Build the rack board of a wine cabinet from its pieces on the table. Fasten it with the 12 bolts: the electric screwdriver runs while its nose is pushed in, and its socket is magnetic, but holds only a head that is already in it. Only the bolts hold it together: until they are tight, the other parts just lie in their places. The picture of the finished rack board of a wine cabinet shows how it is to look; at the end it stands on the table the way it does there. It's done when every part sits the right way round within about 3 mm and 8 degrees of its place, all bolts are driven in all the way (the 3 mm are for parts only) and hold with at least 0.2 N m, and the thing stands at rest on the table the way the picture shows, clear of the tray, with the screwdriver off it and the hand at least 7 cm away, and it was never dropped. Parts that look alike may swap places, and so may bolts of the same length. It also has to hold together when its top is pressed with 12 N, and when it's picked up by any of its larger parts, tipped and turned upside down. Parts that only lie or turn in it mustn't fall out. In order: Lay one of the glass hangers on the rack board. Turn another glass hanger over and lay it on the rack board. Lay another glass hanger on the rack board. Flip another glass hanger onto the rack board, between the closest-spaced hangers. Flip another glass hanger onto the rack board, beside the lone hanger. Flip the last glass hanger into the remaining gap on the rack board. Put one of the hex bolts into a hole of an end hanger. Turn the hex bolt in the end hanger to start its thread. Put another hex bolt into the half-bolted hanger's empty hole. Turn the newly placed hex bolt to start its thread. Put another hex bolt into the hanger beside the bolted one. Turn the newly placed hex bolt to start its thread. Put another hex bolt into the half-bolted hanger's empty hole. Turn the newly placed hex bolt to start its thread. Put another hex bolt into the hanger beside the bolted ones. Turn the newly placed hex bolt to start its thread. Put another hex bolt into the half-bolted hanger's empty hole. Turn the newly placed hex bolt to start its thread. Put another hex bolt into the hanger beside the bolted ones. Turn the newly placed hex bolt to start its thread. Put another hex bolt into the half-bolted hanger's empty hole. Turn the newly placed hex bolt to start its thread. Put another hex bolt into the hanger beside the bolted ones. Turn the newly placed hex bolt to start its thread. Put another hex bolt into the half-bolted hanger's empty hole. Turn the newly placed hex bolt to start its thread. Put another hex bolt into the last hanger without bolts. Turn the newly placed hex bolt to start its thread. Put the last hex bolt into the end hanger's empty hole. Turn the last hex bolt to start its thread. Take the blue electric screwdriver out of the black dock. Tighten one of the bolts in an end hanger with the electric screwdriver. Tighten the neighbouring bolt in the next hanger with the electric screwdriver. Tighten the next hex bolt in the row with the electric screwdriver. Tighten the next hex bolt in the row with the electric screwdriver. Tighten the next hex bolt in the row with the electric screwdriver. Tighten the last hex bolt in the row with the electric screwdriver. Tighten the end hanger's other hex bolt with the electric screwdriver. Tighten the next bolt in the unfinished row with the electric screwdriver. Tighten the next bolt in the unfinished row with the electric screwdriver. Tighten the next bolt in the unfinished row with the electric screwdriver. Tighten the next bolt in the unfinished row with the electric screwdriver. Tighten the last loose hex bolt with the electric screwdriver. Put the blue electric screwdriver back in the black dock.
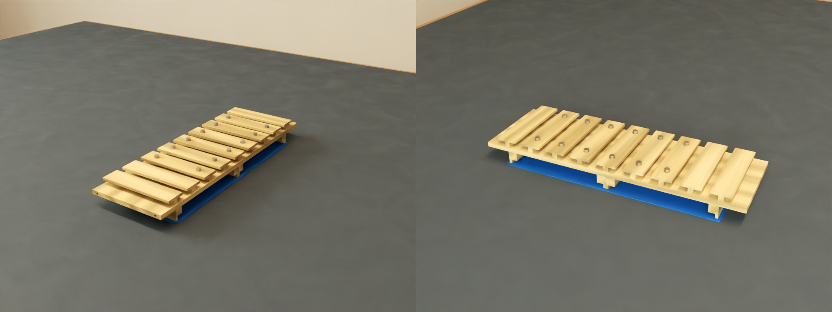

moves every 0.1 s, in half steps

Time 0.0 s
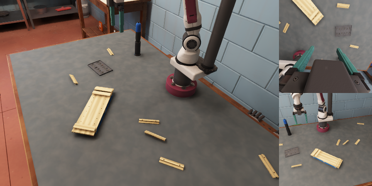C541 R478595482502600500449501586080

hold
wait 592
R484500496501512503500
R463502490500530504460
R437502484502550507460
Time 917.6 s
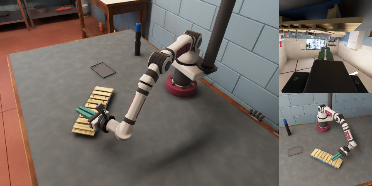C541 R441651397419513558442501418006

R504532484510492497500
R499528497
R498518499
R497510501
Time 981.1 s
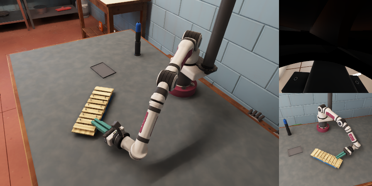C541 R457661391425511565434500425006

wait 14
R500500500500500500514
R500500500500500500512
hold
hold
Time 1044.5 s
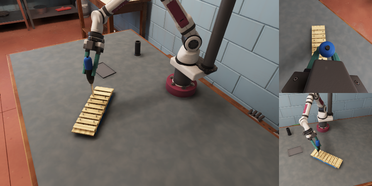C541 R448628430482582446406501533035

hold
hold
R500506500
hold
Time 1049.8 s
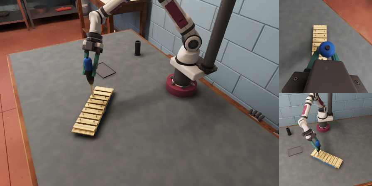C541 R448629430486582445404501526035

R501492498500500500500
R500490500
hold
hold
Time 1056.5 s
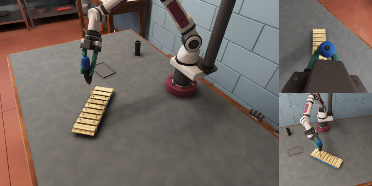C541 R447625424484583446405501531035

R497500480499504502500
R497500490
hold
R500498500
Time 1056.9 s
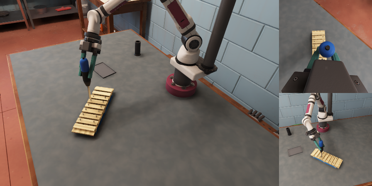C541 R446625422482582446405501533035

hold
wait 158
R501502503
R501506503
R503508503
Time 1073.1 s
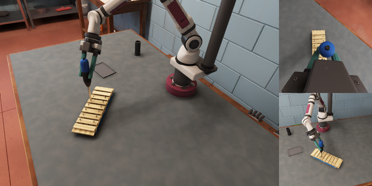C541 R446626422482582446405501533035

R501506503
R501504503
R499502502
R500502500
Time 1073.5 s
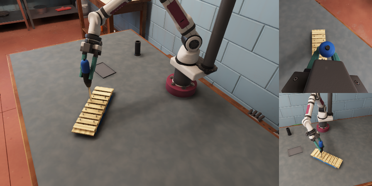C541 R447627422482582446405501533035

R500502500
R500502500
R500502500
hold
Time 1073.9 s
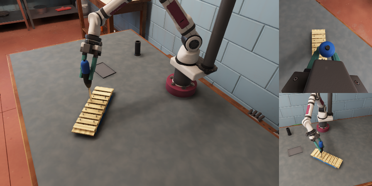C541 R447628422482582446405501533035

R500502500
hold
R500504500
hold
R500504500
R500504500
R500506500
hold
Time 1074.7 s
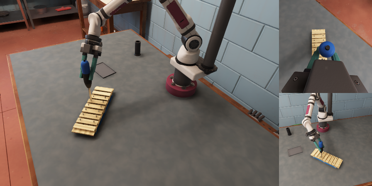C541 R447628422482582446405501533035

R500506500
hold
hold
R500506500
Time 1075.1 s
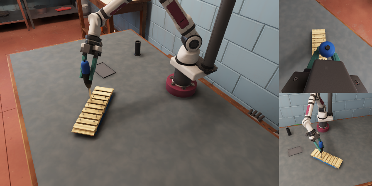C541 R447629422482582446405501533035

hold
hold
hold
R500506500
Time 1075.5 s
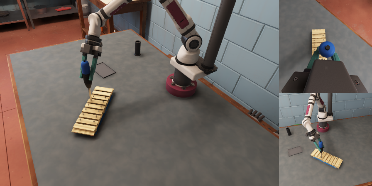C541 R447629422482582446405501533035

hold
hold
R500506500
hold
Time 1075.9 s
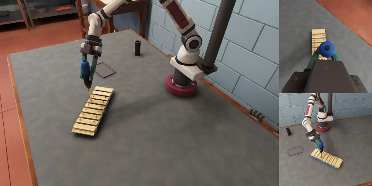C541 R447629422482582446405501533035

hold
R501506498
hold
R500506500500500500500
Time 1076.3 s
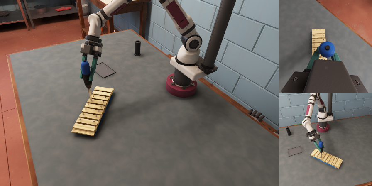C541 R447629422482582446405501533035

R500506500
hold
hold
hold
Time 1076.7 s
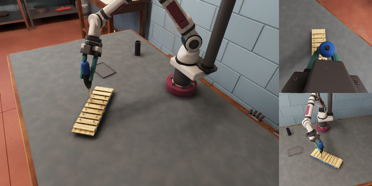C541 R447629422482582446406501533035

R500506500
hold
hold
R501506498
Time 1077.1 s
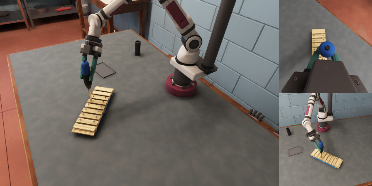C541 R447629422482582446406501533035

hold
hold
R500506500
hold
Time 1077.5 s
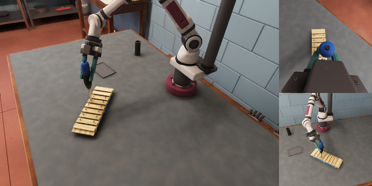C541 R447630422482582446406501533035

R500508500
hold
hold
hold
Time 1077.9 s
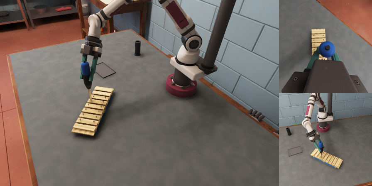C541 R447630422482582446406501533035

hold
hold
R501506498
hold
